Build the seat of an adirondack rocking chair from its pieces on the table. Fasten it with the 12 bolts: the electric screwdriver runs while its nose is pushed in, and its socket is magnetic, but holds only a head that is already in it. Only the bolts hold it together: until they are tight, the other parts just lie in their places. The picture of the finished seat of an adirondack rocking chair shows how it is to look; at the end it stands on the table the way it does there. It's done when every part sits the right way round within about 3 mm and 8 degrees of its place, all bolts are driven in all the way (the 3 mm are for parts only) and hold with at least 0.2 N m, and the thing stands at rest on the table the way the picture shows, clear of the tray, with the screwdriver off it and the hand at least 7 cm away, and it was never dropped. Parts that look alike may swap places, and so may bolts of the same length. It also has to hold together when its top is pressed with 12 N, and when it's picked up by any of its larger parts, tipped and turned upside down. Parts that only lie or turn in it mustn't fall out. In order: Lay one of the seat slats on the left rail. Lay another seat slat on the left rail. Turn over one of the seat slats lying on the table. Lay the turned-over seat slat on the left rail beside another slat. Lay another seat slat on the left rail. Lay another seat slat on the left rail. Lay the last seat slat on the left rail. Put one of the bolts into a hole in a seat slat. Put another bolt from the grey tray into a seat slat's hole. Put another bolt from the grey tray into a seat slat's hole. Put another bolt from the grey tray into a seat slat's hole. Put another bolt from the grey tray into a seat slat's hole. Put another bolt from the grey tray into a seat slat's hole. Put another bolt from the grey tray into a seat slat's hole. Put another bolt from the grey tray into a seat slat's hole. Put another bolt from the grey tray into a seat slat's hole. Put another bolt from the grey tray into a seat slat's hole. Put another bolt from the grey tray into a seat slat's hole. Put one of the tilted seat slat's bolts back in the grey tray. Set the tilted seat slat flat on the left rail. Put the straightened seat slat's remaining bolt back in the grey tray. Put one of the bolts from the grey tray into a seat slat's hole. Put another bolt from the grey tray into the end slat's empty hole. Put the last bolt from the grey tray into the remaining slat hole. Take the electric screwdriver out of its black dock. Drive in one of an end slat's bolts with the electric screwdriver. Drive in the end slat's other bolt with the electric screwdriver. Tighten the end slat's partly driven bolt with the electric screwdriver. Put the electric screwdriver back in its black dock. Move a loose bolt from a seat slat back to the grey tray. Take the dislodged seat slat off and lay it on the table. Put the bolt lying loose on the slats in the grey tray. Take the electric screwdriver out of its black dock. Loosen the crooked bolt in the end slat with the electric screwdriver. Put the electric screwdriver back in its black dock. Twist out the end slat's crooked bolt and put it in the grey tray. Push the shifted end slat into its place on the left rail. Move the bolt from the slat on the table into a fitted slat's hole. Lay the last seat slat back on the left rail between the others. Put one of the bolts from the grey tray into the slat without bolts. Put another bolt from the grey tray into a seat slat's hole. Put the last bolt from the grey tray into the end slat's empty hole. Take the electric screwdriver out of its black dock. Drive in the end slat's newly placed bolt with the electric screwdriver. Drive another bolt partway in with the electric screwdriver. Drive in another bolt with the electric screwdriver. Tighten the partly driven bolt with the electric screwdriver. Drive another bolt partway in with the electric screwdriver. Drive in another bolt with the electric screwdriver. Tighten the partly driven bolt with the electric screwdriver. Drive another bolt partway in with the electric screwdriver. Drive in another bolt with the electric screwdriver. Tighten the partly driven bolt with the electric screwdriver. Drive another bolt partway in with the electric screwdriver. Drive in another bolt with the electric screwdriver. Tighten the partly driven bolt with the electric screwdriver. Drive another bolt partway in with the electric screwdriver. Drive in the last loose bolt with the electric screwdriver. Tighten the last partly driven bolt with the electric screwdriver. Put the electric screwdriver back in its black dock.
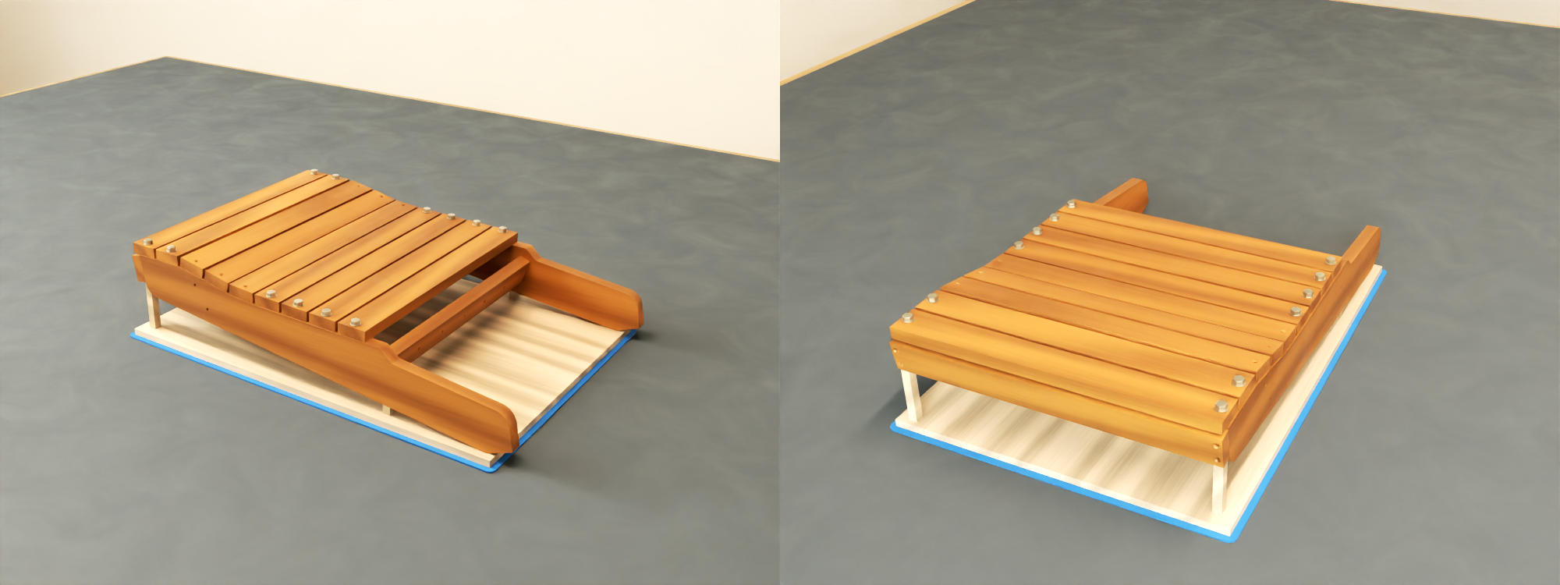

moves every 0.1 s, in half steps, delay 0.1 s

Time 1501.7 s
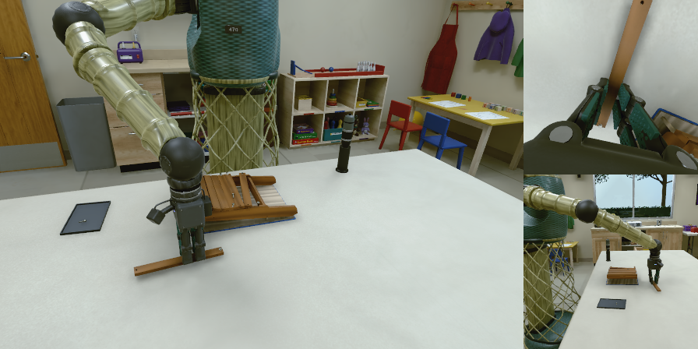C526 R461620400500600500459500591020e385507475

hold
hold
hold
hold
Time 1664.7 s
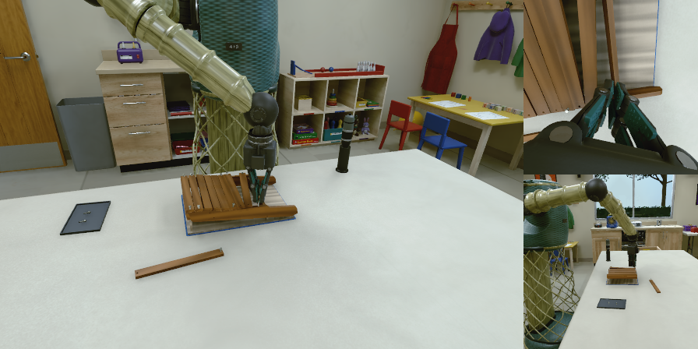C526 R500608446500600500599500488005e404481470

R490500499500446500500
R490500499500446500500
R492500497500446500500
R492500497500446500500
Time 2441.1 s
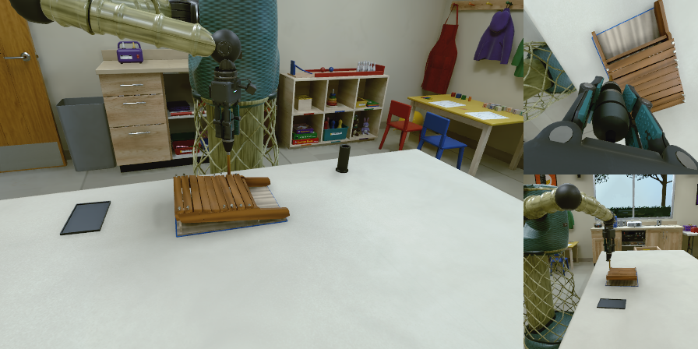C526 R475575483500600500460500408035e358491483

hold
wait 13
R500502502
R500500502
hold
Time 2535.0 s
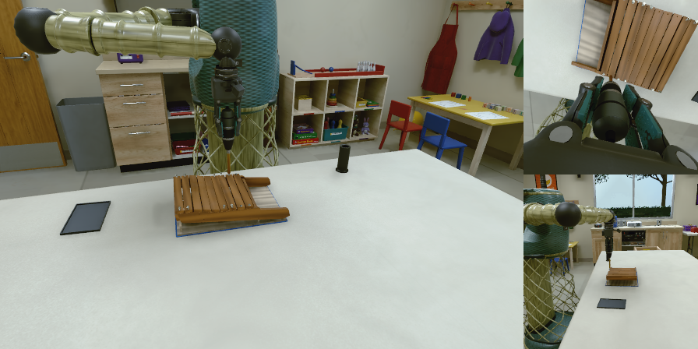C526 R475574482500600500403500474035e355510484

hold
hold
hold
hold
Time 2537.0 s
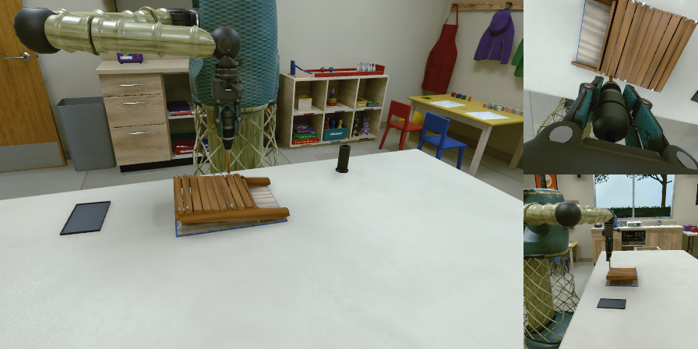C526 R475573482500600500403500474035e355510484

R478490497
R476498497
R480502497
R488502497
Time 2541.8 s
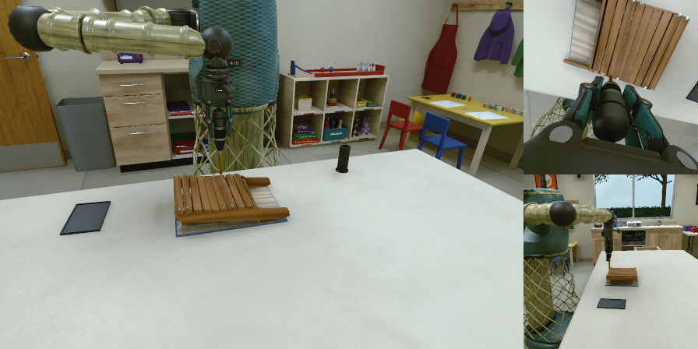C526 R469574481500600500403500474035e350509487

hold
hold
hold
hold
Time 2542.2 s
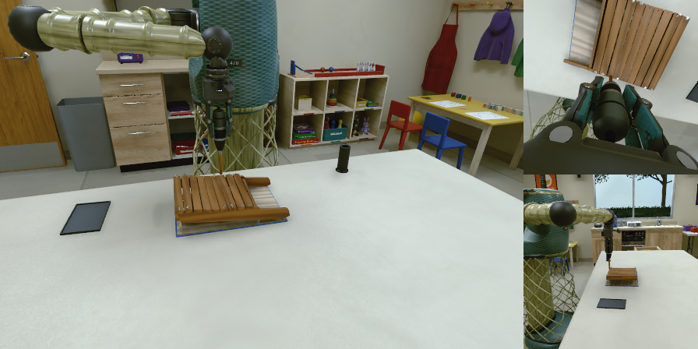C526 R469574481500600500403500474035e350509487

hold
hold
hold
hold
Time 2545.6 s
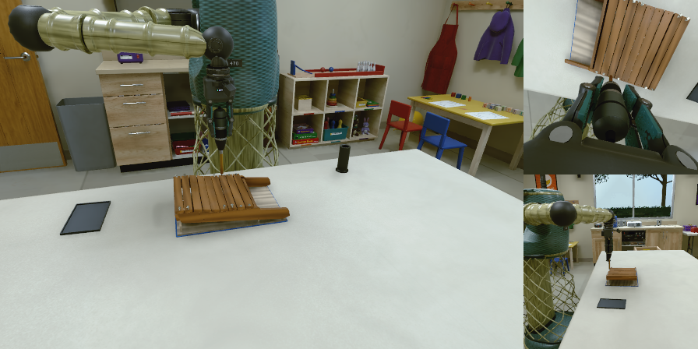C526 R470574481500600500403500474035e350509487

hold
R498500502
hold
R498498500
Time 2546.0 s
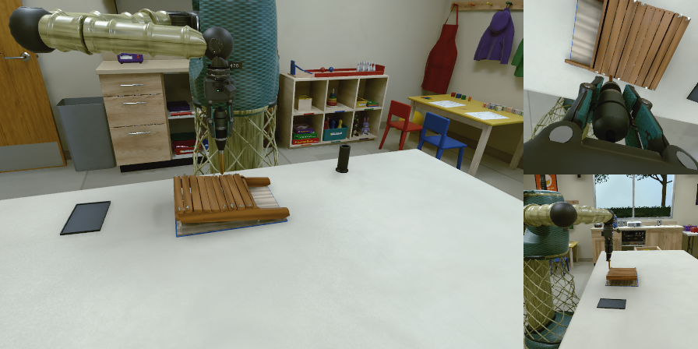C526 R470574481500600500403500474035e350510487

R500498498
R502498498
hold
R504498500
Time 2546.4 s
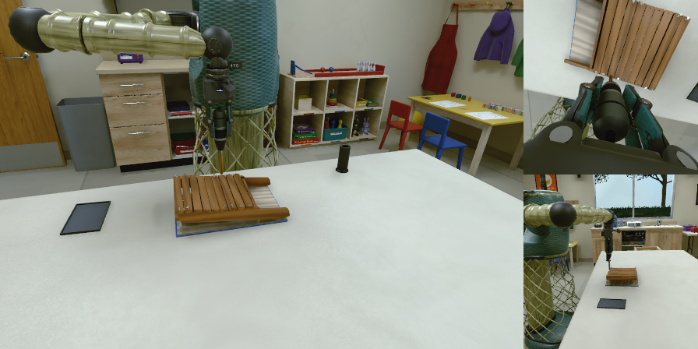C526 R470574481500600500403500474035e350509487

hold
R502500504
R500500504
hold
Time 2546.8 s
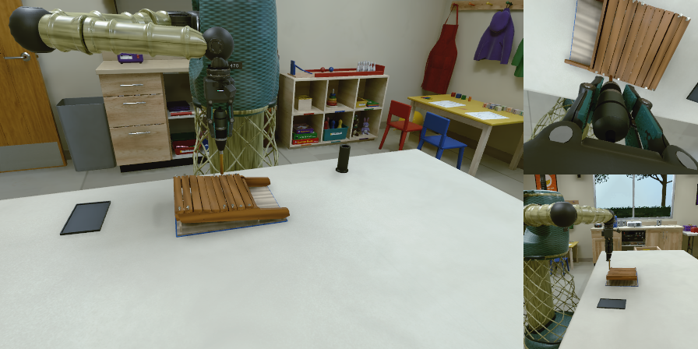C526 R470574481500600500403500474035e350509487

R498500500
hold
R500500500
hold
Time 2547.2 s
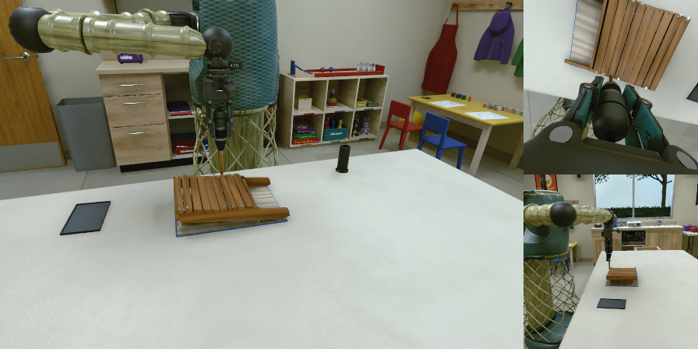C526 R470574481500600500403500474035e350509487

hold
hold
hold
hold
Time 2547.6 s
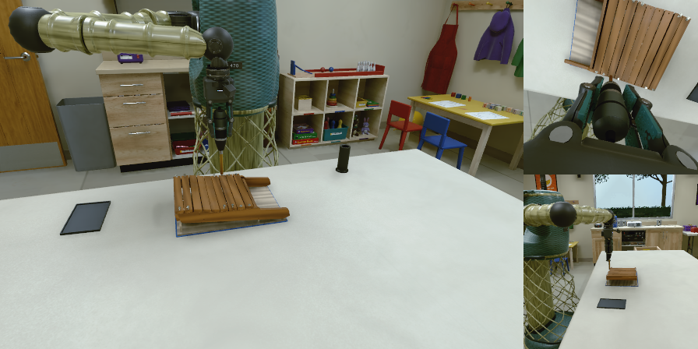C526 R470574481500600500403500474035e350509487

hold
hold
hold
hold
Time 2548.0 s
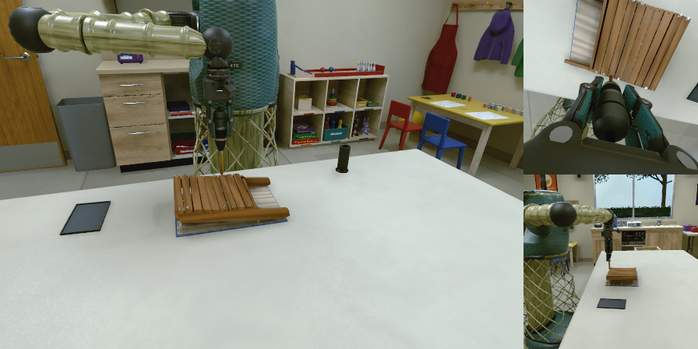C526 R470574481500600500403500474035e350509487

hold
hold
hold
hold
hold
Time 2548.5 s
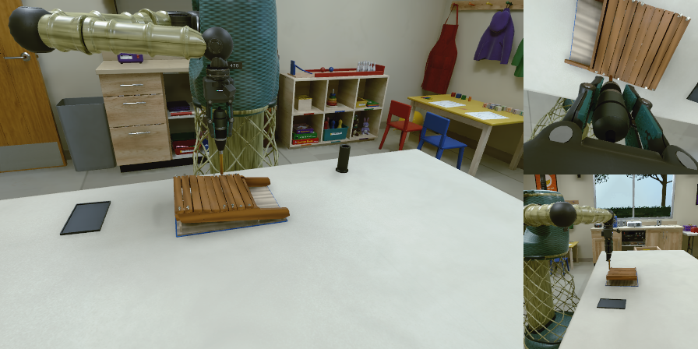C526 R470574481500600500403500474035e350509487

hold
hold
hold
hold
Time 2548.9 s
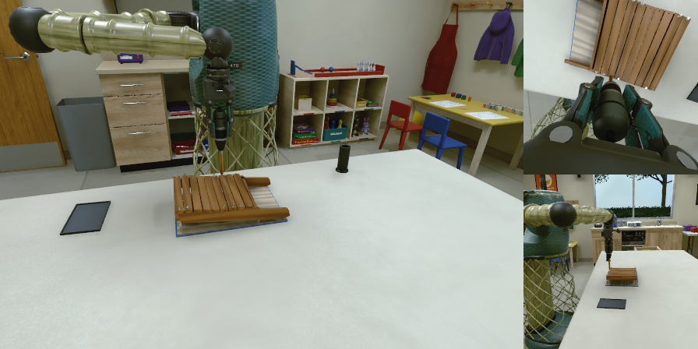C526 R470574481500600500403500474035e350509487

hold
hold
hold
hold
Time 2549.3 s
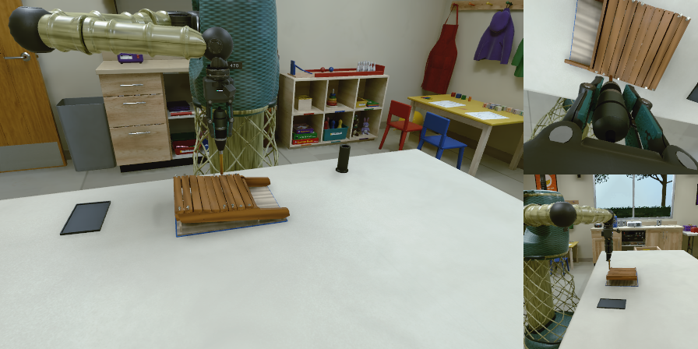C526 R470574481500600500403500474035e350509487

hold
hold
hold
hold
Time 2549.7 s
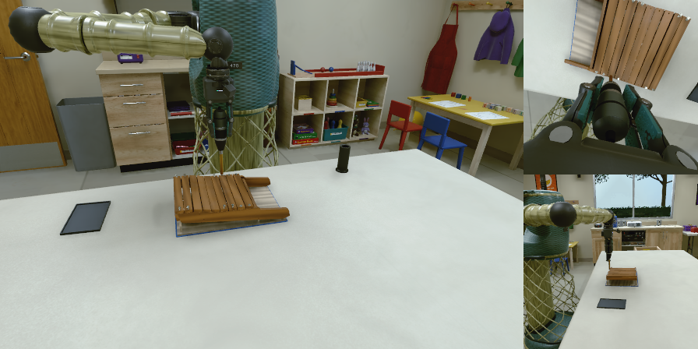C526 R470574481500600500403500474035e350509487

hold
hold
hold
hold
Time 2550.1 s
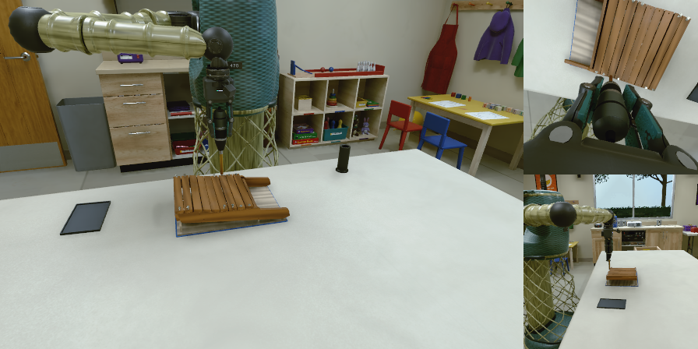C526 R470574481500600500403500474035e350509487

hold
hold
hold
hold
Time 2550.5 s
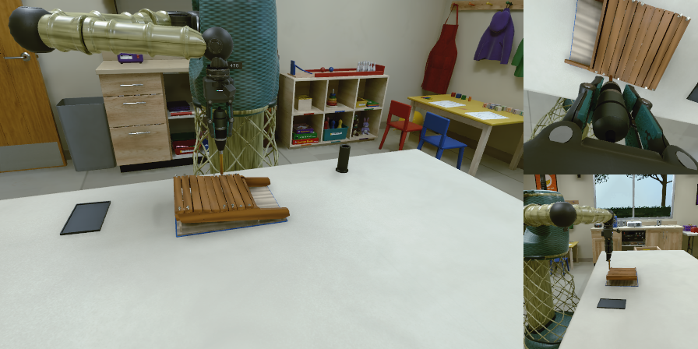C526 R470574481500600500403500474035e350509487

hold
hold
hold
hold
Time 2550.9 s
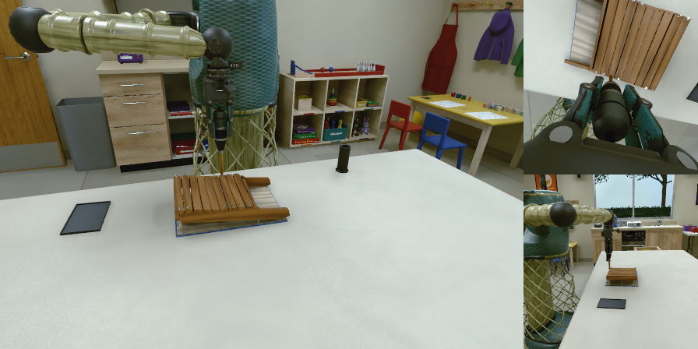C526 R470574481500600500403500474035e350509487

hold
hold
hold
hold
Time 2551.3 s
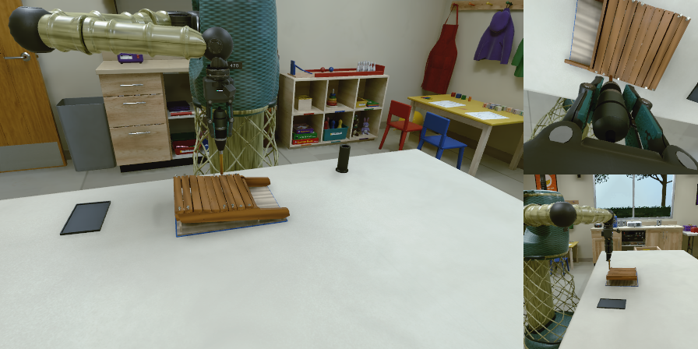C526 R470574481500600500403500474035e350509487

hold
hold
hold
R502502500
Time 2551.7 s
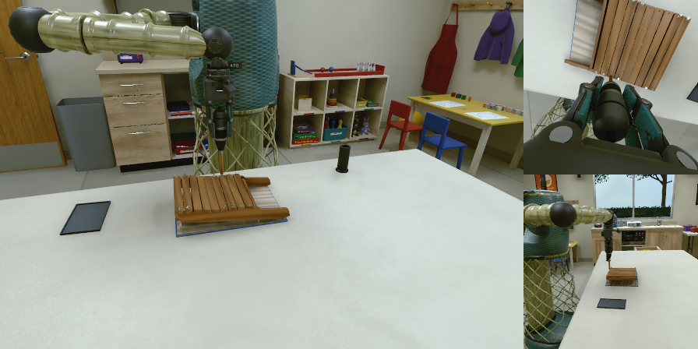C526 R470574481500600500403500474035e350509487

hold
R500504500
hold
R500504502
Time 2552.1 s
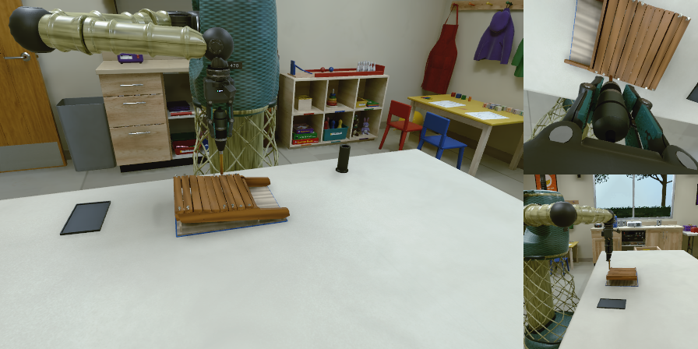C526 R470574481500600500403500474035e350509487

hold
hold
hold
hold
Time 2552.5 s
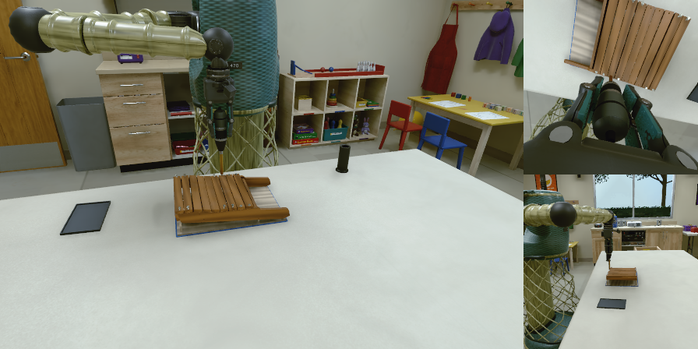C526 R470574481500600499403500474035e350509487

hold
hold
hold
R500504500
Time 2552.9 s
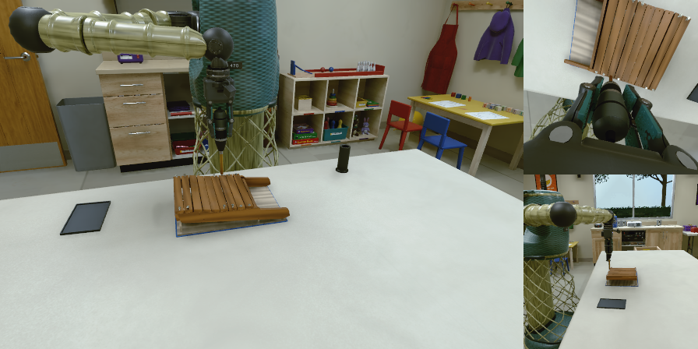C526 R470574481500600499403500474035e350509487

R500506500
R500508500
hold
R500506500
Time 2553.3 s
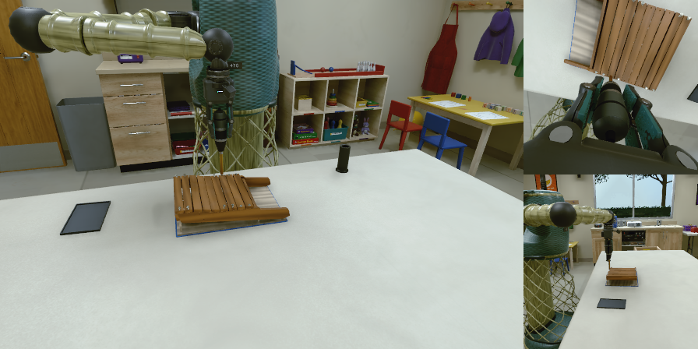C526 R470575481500600500403500474035e350510487

hold
R502508500
hold
hold
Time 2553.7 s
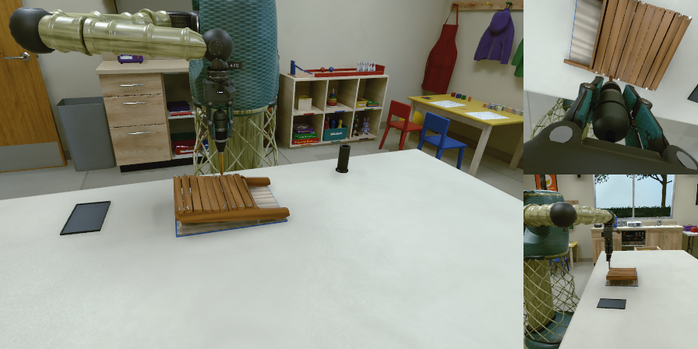C526 R470575481500600500403500474035e350510487

R500506500
hold
hold
hold
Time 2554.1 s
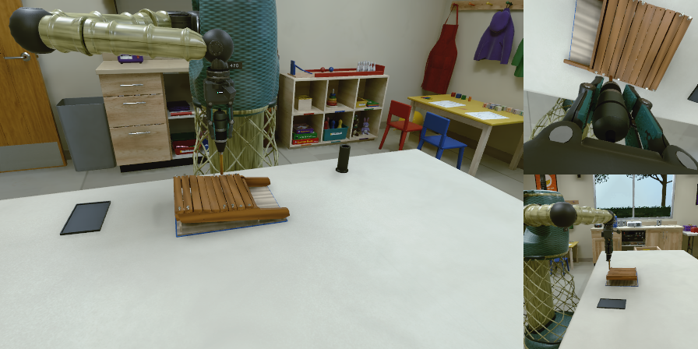C526 R470575481500600500403500474035e350510487

hold
hold
hold
hold
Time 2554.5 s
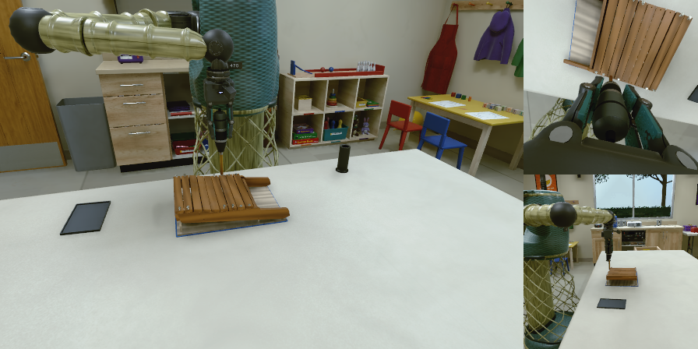C526 R470575481500600500403500474035e350510487

hold
hold
hold
hold
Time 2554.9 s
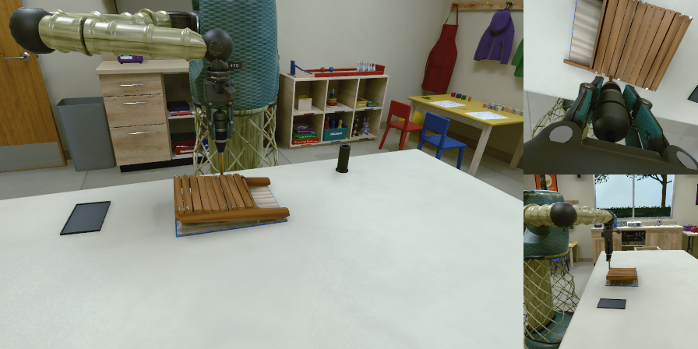C526 R470575481500600500403500474035e350510487

hold
hold
hold
hold
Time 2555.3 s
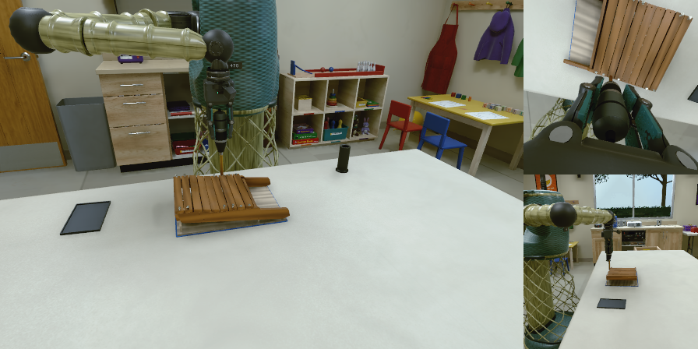C526 R470575481500600500403500474035e350510487

hold
hold
hold
hold
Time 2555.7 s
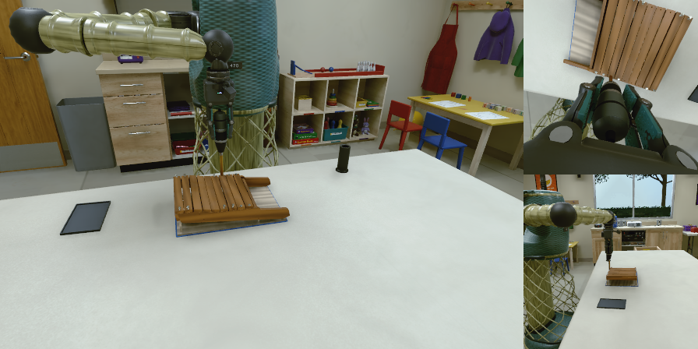C526 R470575481500600500403500474035e350510487

hold
R500498500
R500488500
R500486502
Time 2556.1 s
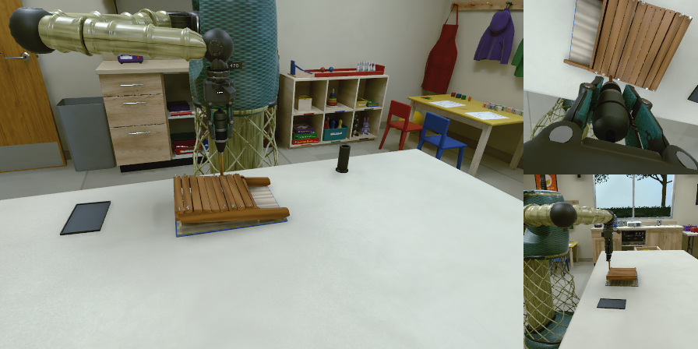C526 R470575481500600500403500474035e350510487

hold
R502492502
hold
hold
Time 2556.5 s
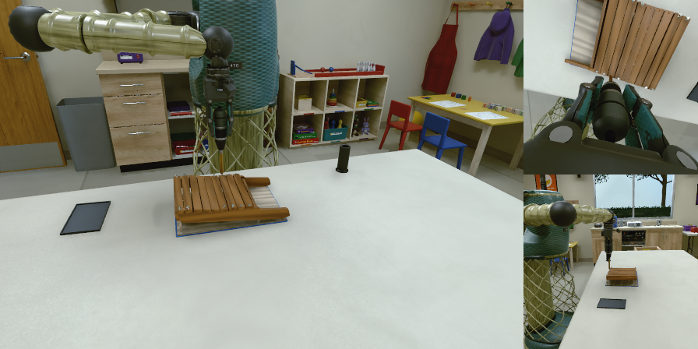C526 R470573481500600500403500474035e350509487

R500498500
hold
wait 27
R502496500
R505484490
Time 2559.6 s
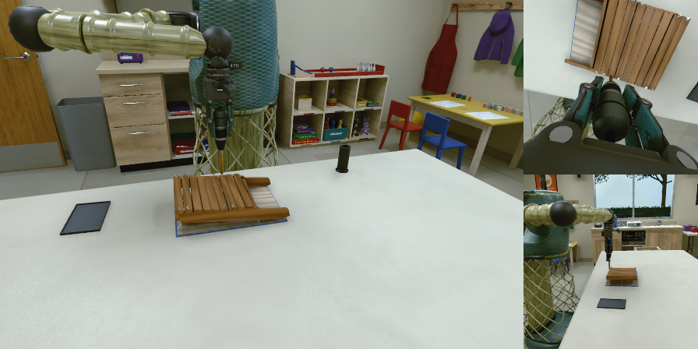C526 R470573481500600500403500474035e350509487

R508472475
R517476451e517494491
R525490426
R531496412
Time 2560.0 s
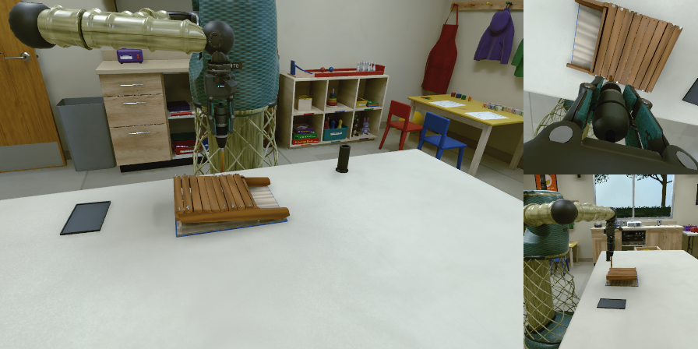C526 R472570475500600500403500474035e352507486

R532494408
R533496412e543504477
R533498412
R531502412
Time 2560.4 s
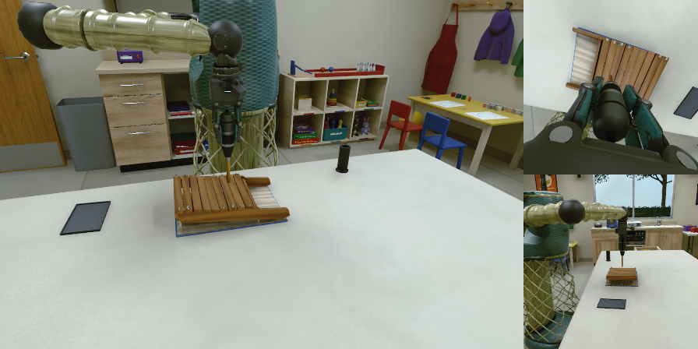C526 R478569456500600501403500474035e361507481

R527504418
R520504439
R516510463e521512491
R507508484
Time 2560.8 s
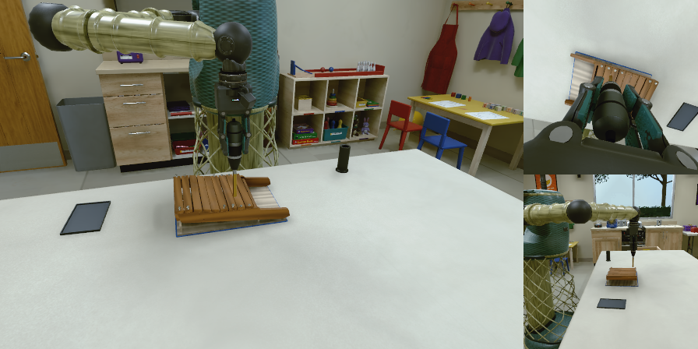C526 R484570439500600501403500474035e370507477

hold
R500500502
hold
hold
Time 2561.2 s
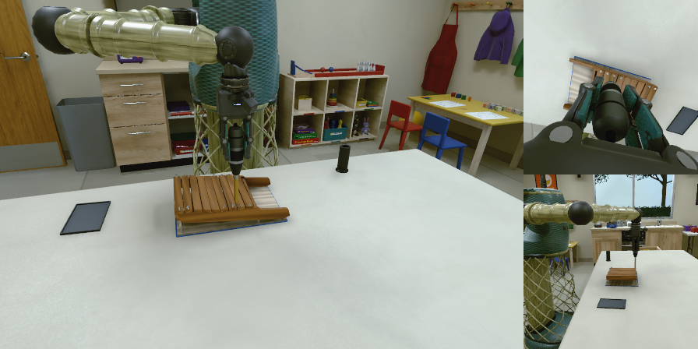C526 R485572437500600500403500474035e372509477

hold
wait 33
R496494496
R490492493
R490500493
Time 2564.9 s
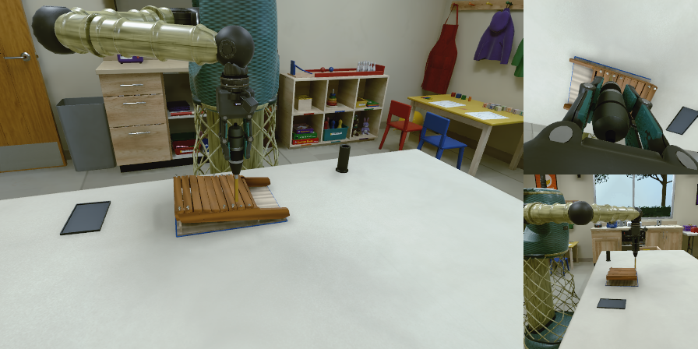C526 R485571436500600500403500474035e371509477

R492508497
R496508498
R500504500
R500502500
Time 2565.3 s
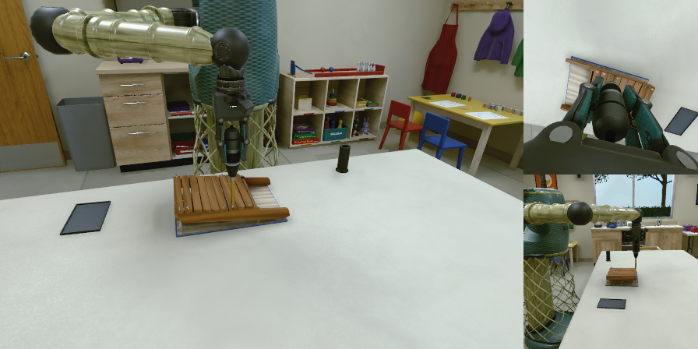C526 R483573435500600500403500474035e370509477

hold
R500500500
R502500502
R500500504
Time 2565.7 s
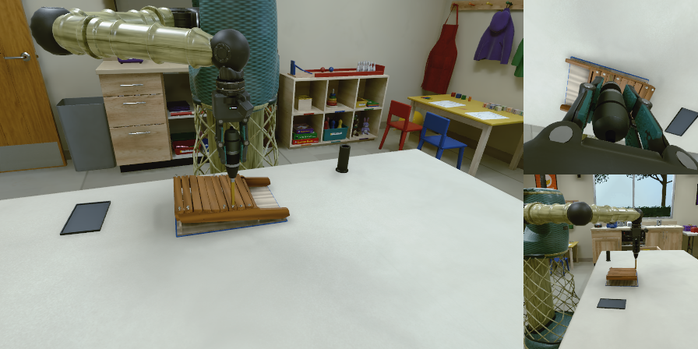C526 R483573435500600500403500474035e370509477

R498500504
R496500502
R496500500
R496500498
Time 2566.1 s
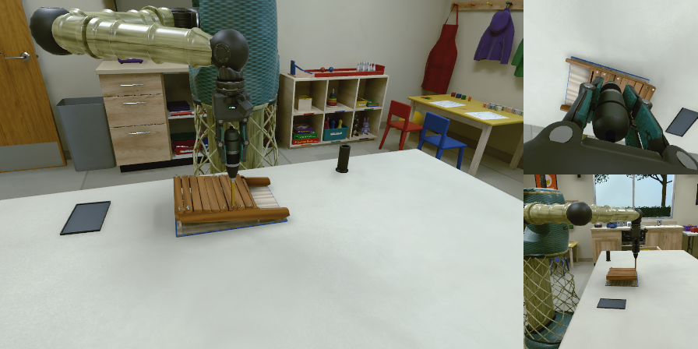C526 R483573435501600499403500474035e369510477

R498500496
R500500496
R504498498
R504498500
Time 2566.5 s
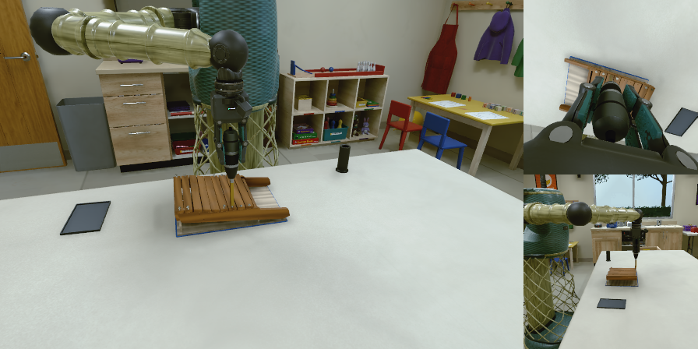C526 R482574435500600500403500474035e370510477

R504498502
R502498504
R500498504
R498500502
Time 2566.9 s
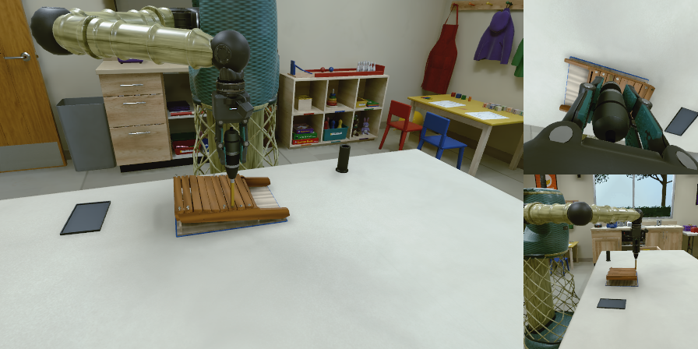C526 R482574435499600500403499474035e370509477

hold
R500500500
hold
hold
